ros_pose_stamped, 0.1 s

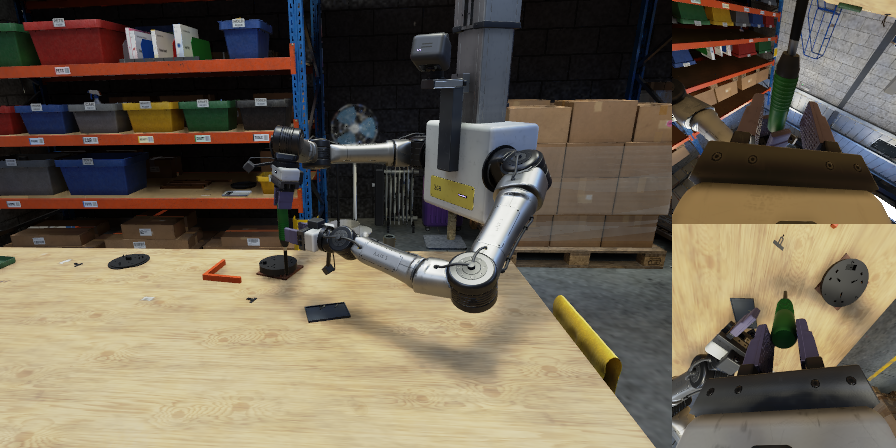R 601 -80 280, 15 -1 -99, 0 -100 1, 30. L 580 -38 204, 50 -86 -1, 86 50 -1, 46. Base. Camera 910 1034 583, -37 -88 -31, -92 40 -3
right_pose: {position: {x: 0.6009, y: -0.0796, z: 0.2802}, orientation: {x: 0.997, y: -0.001, z: 0.076, w: 0.007}}
right_gripper: {position: 0.0302}
left_pose: {position: {x: 0.5804, y: -0.0383, z: 0.2039}, orientation: {x: 0.352, y: 0.617, z: -0.354, w: 0.609}}
left_gripper: {position: 0.0464}
base: {forward: 0.0000, left: 0.0000, turn_left: 0.000}

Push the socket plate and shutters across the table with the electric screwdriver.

right_pose: {position: {x: 0.6013, y: -0.0798, z: 0.2812}, orientation: {x: 0.997, y: -0.001, z: 0.077, w: 0.008}}
right_gripper: {position: 0.0002}
left_pose: {position: {x: 0.5747, y: -0.0284, z: 0.2049}, orientation: {x: 0.352, y: 0.616, z: -0.355, w: 0.609}}
base: {forward: -0.0001, left: 0.0000, turn_left: 0.000}
